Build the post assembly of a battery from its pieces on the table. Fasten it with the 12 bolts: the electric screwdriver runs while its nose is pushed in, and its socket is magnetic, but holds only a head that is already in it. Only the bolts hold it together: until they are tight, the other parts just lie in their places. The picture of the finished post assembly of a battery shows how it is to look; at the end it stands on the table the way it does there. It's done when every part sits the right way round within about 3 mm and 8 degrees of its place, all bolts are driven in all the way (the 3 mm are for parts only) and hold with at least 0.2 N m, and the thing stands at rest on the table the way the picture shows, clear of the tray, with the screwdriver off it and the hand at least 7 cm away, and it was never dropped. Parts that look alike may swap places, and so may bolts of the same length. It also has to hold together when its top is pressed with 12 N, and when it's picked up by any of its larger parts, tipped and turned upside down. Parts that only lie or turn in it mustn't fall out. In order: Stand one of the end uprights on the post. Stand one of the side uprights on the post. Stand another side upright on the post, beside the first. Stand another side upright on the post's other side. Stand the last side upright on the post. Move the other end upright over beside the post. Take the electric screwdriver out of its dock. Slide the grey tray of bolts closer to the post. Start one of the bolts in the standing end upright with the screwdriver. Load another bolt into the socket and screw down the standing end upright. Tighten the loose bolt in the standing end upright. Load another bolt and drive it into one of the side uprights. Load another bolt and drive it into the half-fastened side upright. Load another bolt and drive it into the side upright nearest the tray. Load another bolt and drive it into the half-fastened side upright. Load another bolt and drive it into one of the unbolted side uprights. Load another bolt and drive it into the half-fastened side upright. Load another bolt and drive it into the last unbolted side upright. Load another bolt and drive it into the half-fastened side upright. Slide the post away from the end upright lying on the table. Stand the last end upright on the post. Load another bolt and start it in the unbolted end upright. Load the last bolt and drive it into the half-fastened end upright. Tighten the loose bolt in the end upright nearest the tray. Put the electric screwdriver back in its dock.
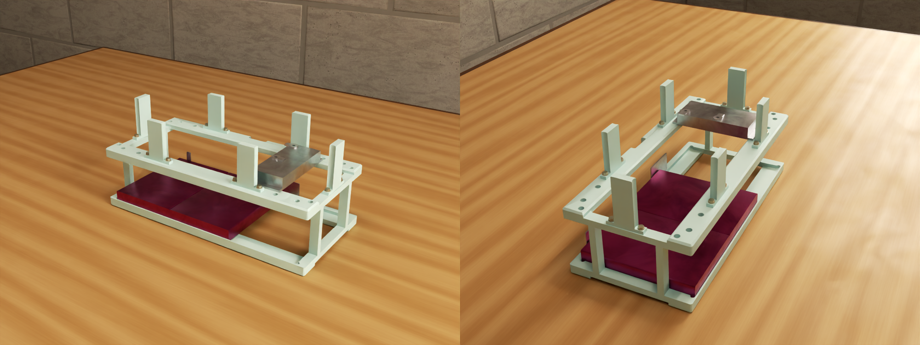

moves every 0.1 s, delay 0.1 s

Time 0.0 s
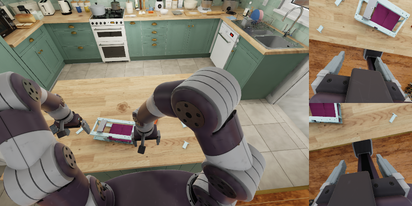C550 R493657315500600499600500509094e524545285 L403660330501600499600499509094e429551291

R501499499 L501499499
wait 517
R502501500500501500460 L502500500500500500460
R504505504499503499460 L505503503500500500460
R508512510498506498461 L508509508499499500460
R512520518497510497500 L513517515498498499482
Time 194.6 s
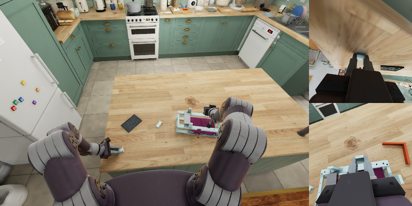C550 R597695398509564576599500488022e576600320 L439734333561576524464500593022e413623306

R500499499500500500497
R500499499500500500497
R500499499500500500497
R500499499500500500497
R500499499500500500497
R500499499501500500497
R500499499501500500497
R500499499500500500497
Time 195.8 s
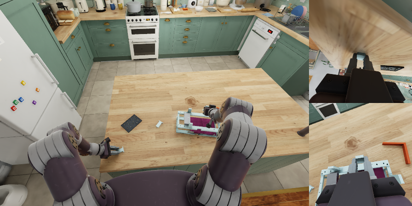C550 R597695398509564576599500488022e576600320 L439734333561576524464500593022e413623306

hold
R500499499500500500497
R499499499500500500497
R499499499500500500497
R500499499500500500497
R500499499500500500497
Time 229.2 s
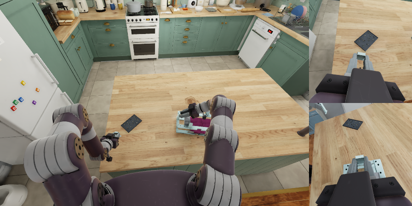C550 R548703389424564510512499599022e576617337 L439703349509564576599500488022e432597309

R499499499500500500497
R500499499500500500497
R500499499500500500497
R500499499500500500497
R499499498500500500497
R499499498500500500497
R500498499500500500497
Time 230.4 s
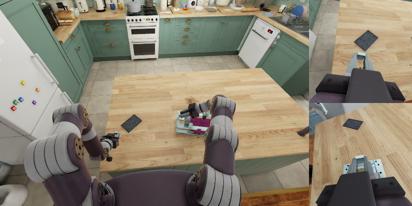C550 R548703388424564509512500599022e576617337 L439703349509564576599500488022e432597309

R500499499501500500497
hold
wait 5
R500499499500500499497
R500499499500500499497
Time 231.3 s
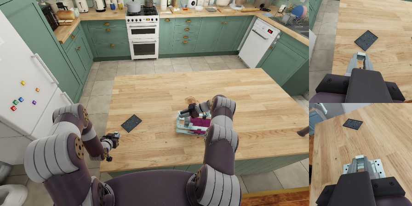C550 R548703389424564510512499599022e576617337 L439703349509564576599500488022e432597309

R499499499500500500500
hold
R500499499500500500497
R500499499500500500497
hold
R499498499500500500497
R499498499500500500497
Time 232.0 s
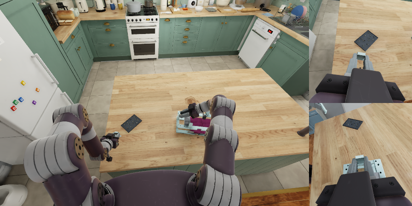C550 R548703389424564510512499599022e576617337 L439703349509564576599500488022e432597309

R500499498500500500497
R500499498500500500497
R500499499500500500497
R499499499500500500497
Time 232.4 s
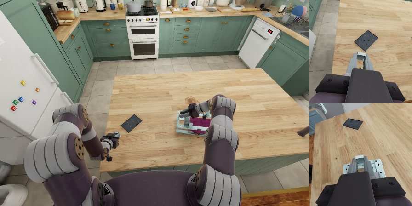C550 R548703388424564510512500599022e576616337 L439703349509564576599500488022e432597309

R499499499500500500497
R500499499500500500497
R500499499501500500497
R500499499501500500497
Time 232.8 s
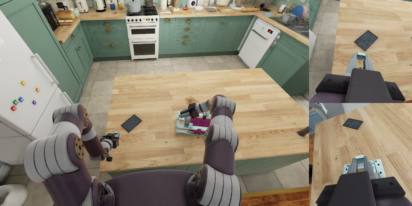C550 R548703388424564509512500599022e576617337 L439703349509564576599500488022e432597309

hold
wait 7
R499498499500500500497
R499498499500500500497
R500499499500500500497
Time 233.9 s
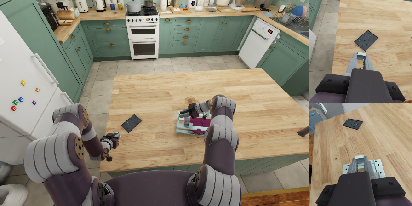C550 R548703389424564510512499599022e576616337 L439703349509564576599500488022e432597309

R500499499500500500497
R500499499500500500497
R499499499500500500497
R499499499500500500497
R500499499500500500497
R500499498500500500497
R500499498500500500497
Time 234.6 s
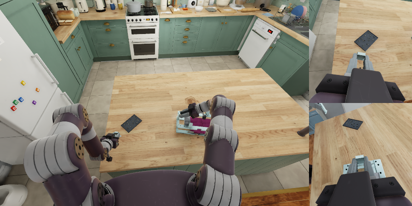C550 R548703389424564510512500599022e576617337 L439703349509564576599500488022e432597309

R500498499500500500497
R499498499500500500497
R499499499
R499499499500500500497
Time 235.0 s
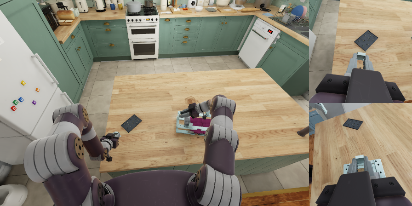C550 R548702388424564509512500599022e576617337 L439703349509564576599500488022e432597309

R500499499501500500497
R500499499501500500497
hold
hold
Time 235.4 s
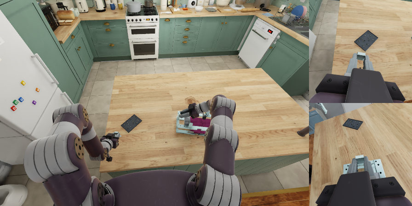C550 R548703389424564510512499599022e576617337 L439703349509564576599500488022e432597309

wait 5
R500499499500500500497
R500499499500500500497
R499499499500500500497
R499498499500500500497
R500498499500500500497
R500499499500500500497
R500499499500500500497
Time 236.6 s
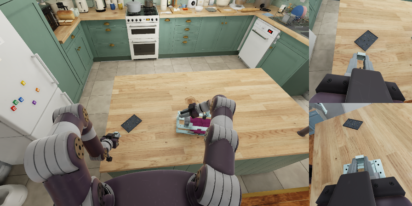C550 R548703389424564510512499599022e576617337 L439703349509564576599500488022e432597309

R499499499500500500497
R499499499500500500497
R499499498500500500497
R500499498500500500497
R500499499500500500497
R500499499500500500497
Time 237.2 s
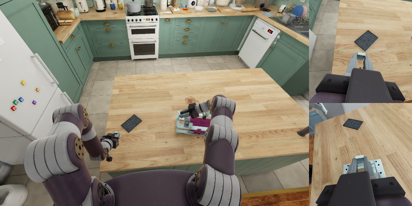C550 R548703388424564510512500599022e576617337 L439703349509564576599500488022e432597309

R500498499501500500497
R500498499501500500497
R499499499
hold
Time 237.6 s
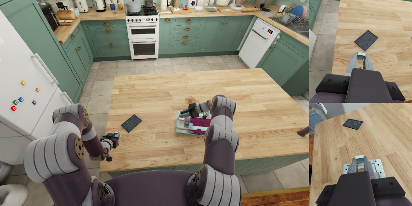C550 R548702389424564510512499599022e576617337 L439703349509564576599500488022e432597309

hold
hold
R500500499
R500501498500501500497
R499502498
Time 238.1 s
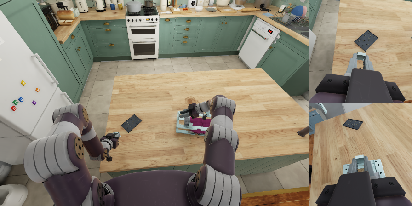C550 R548703389424564510512499599022e576617337 L439703349509564576599500488022e432597309

R499503498
R499503498500500500497
R500502498
R500501498500500500497
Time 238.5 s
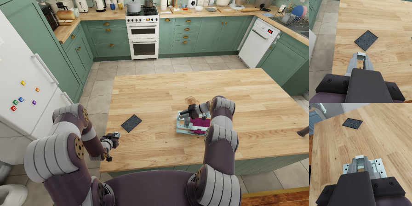C550 R548704388424564510513499599022e576618337 L439703349509564576599500488022e432597309

R500501499500500500497
hold
R499500499500500500497
R499500498500500500497
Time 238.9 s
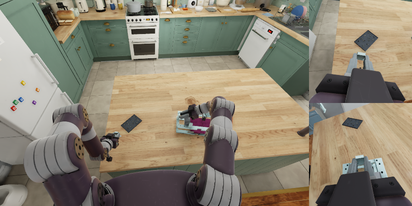C550 R548705388424564510513499599022e576619337 L439703349509564576599500488022e432597309

R500500498500500500497
R500500499500500500497
hold
hold
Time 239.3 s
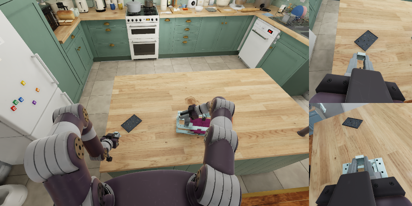C550 R548706388424564510513500599022e576619337 L439703349509564576599500488022e432597309

R500500499
hold
R500499499
hold
R499499499500500500497
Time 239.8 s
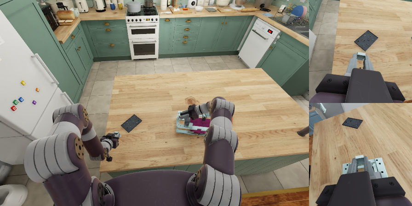C550 R548706388423563510513500599022e576620337 L439703349509564576599500488022e432597309

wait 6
R500499499500500500497
R500499499500500500497
R500499499500500499497
R499499499500500499497
hold
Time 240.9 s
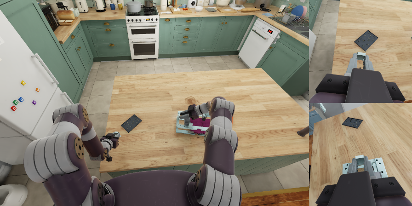C550 R548706388424564510513500599022e576620337 L439703349509564576599500488022e432597309

hold
R500499499
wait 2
R500499499501500500497
R500499499501500500497
R500499499500500500500
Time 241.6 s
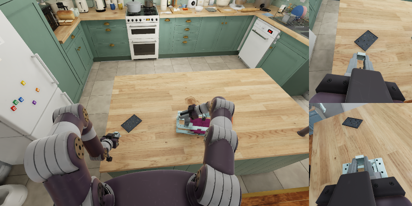C550 R548706388424564510513499599022e576619337 L439703349509564576599500488022e432597309

hold
R499499499500500500497
R499499499500500500497
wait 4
R500499499500500500497
R500499499500500500497
R500499499500500500497
R500499499501500500497
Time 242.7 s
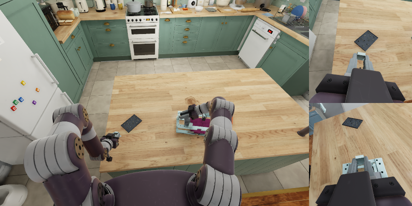C550 R548706388423564510513500599022e576620337 L439703349509564576599500488022e432597309

R499499499501500500497
hold
hold
R500499498
hold
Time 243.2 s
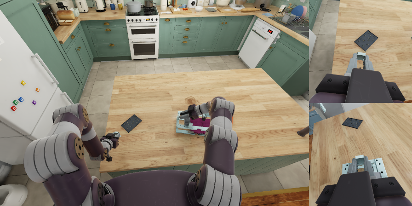C550 R548706388423563510513499599022e576619337 L439703349509564576599500488022e432597309

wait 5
R499499499500500500497
R499499499500500500497
R500499499500500500497
R500499499500500500497
R500499499500500499515
R499499499500500499511 L500499494
L501500487
